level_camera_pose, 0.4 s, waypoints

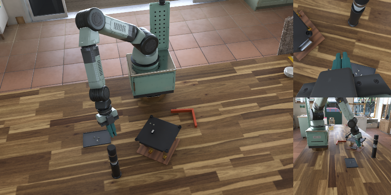R -198 1084 859, 20 93 -31, -83 -1 -55, 6. Camera 1213, -2 70 71, 100 3 0
R450771465520593469417499445006

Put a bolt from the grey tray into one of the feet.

R468761460556577470452501412000
